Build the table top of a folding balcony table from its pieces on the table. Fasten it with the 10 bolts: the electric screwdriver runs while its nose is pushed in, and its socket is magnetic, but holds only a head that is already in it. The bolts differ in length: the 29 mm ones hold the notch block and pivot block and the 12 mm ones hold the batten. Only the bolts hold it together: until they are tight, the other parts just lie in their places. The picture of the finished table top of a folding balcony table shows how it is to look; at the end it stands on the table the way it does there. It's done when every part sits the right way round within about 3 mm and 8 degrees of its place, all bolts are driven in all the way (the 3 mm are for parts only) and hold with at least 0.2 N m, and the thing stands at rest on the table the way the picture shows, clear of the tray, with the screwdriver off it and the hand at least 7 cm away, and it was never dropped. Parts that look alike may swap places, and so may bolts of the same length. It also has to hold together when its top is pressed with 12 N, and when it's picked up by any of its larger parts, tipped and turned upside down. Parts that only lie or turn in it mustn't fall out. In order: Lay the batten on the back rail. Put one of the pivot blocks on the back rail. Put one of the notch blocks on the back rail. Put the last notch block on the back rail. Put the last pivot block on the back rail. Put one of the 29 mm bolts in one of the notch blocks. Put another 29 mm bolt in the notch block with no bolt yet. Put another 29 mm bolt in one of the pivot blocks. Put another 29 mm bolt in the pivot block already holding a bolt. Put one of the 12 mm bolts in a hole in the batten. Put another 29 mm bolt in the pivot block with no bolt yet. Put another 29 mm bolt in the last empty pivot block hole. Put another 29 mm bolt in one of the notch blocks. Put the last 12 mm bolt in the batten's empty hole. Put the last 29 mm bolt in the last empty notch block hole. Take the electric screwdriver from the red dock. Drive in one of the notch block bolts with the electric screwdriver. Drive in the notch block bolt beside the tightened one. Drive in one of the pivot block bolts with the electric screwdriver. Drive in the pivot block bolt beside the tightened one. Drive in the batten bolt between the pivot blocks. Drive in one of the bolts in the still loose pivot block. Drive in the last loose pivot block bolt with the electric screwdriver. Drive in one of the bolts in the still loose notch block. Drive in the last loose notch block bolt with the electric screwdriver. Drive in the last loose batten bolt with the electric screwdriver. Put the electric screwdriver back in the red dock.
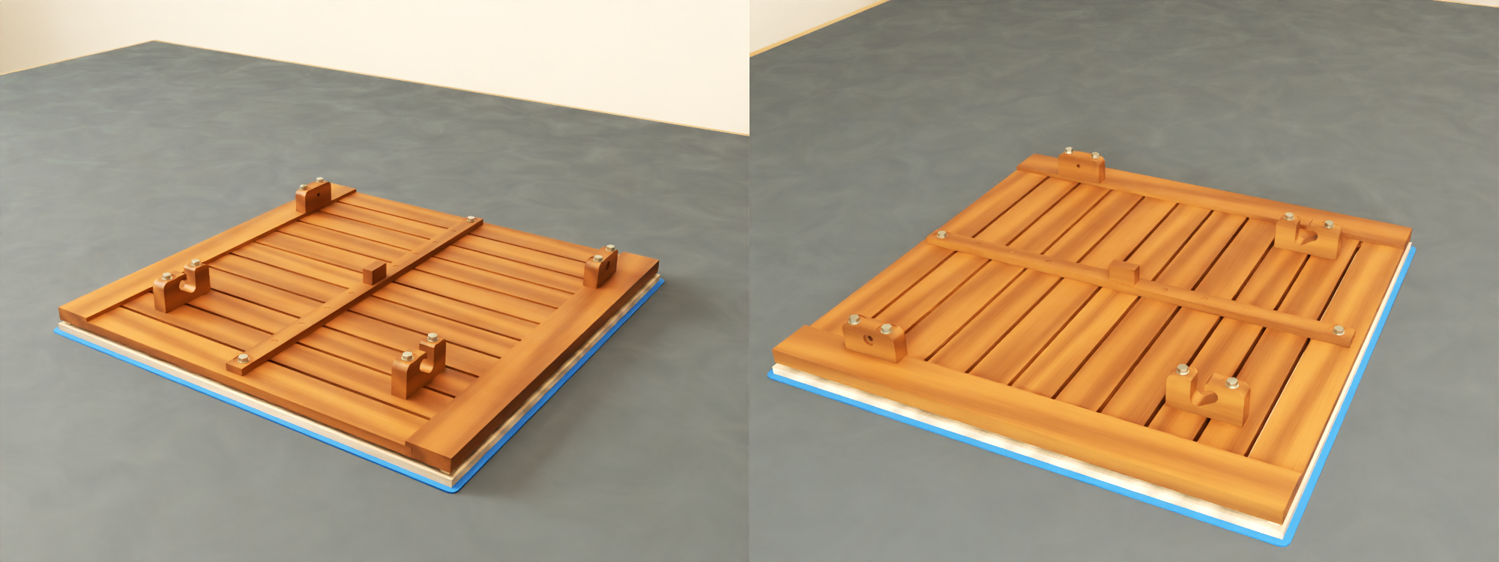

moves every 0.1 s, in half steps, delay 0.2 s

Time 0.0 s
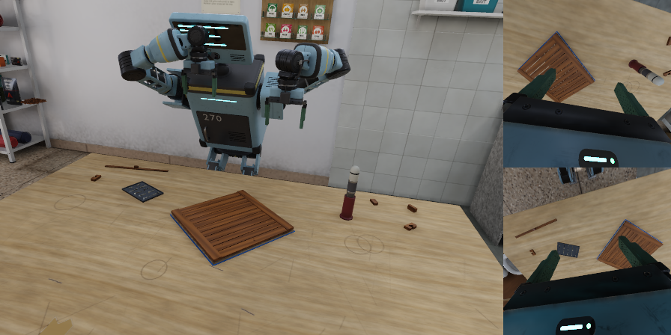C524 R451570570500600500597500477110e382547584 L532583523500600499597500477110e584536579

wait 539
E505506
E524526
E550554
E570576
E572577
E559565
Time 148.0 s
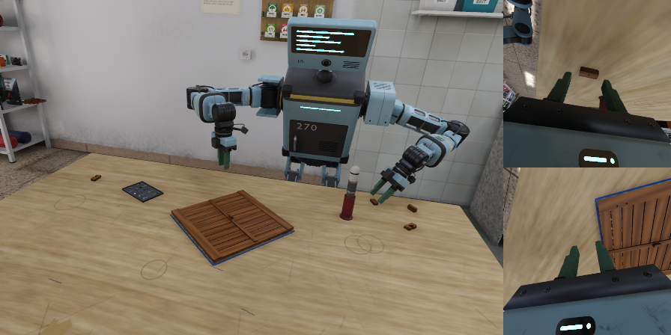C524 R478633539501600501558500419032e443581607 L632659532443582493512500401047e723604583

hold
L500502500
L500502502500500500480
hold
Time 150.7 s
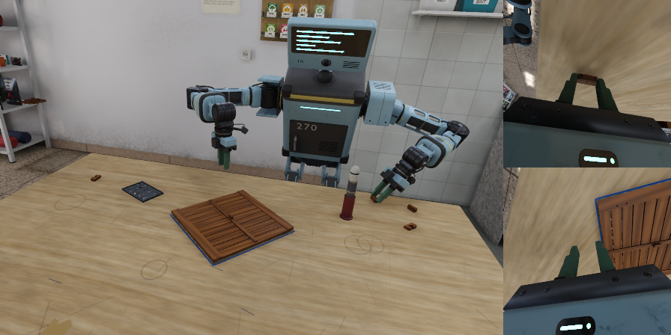C524 R478633539501600501558500419032e443581607 L632655532443582493512500401035e724598582

L502414501
L504414499
L502412500
L500414500
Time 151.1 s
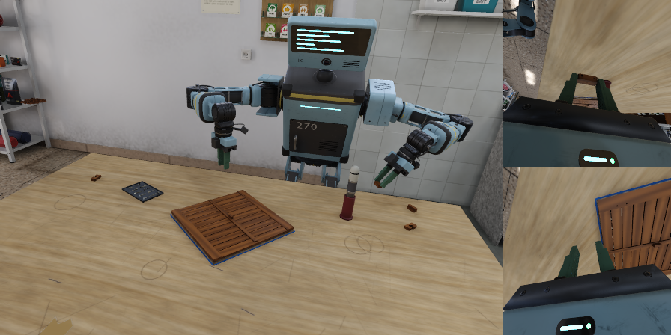C524 R478633539501600501558500419032e443581607 L633637533443582493512500401035e725594582

L500420500
L500430500
L500444500
L500464500
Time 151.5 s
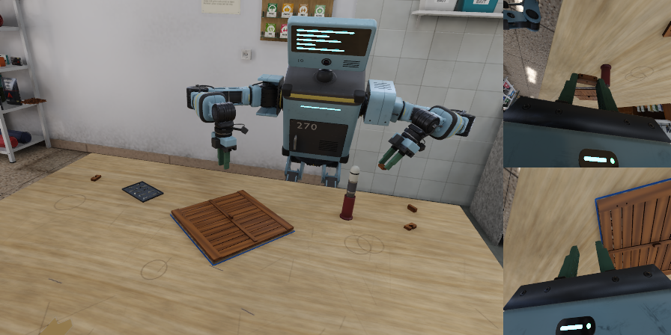C524 R478633539501600501558500419032e443581607 L633619533443582493512500401035e725587580

L498480500
hold
L500498498
hold
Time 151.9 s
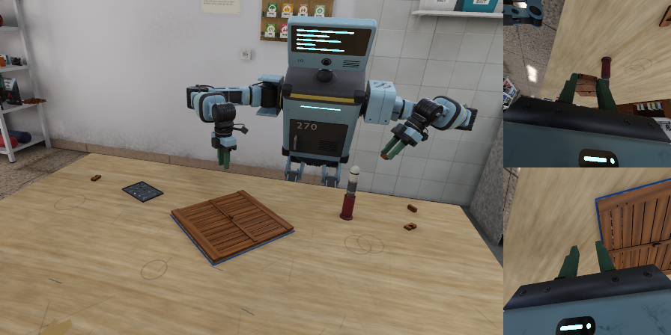C524 R478633539501600501558500419032e443581607 L633612533443582493512500401035e725584579

L500500500
hold
B500498500
B501495500
B502492500
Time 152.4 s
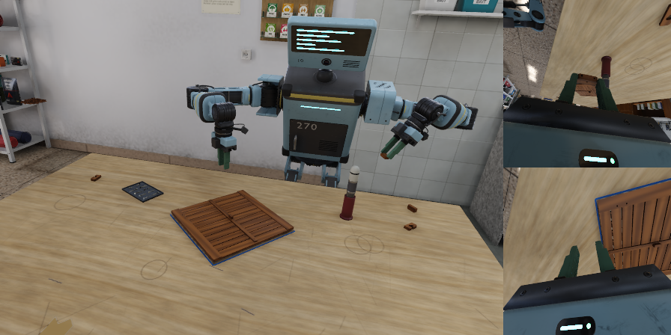C524 R478633539501600501558500419032e443581607 L633611533443582493512500401035e725583579

B503488500
B504485500
B505482500
B505479500
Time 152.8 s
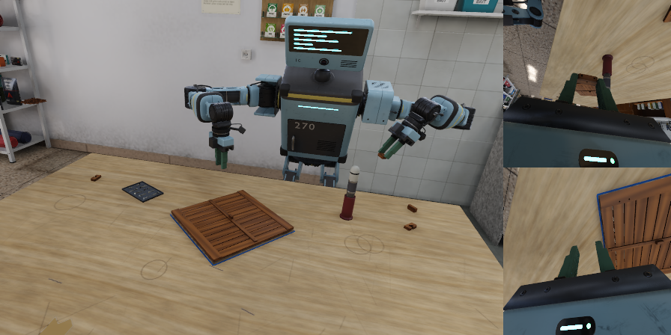C524 R474633539501600501558500419032e438581607 L628611533443582493512500401035e720583579

B505476500
B506474500
B507471500
B508469500
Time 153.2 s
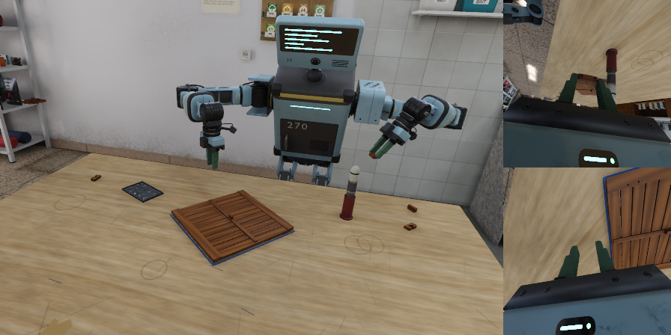C524 R464633539501600501558500419032e427581607 L618611533443582493512500401035e709583579

B508467500
B508466500
B508465500
B509463500
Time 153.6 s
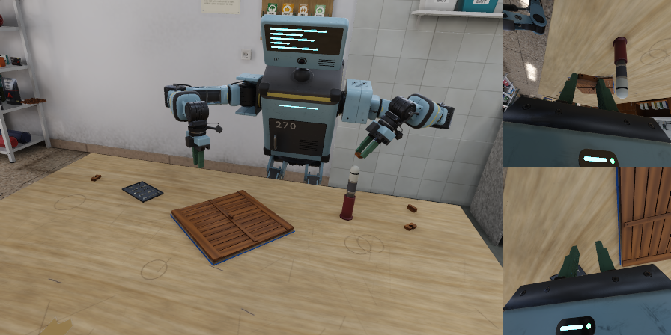C524 R450633539501600501558500419032e413581607 L604611532443582493512500401035e694583579

B509462500
B510461500
B510461500
B509461500
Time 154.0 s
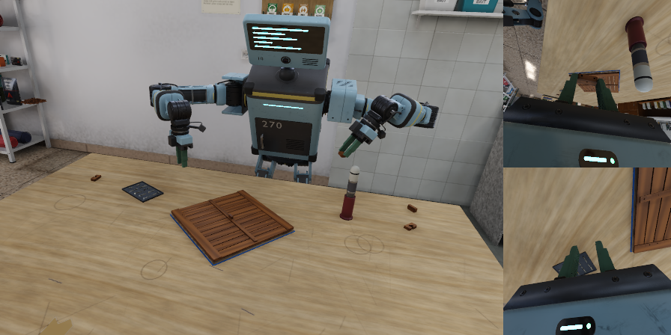C524 R433633539501600501558500419032e396581607 L587611532443582493512500401035e677583579

B509462500
B509462500
B509463500
B509464500
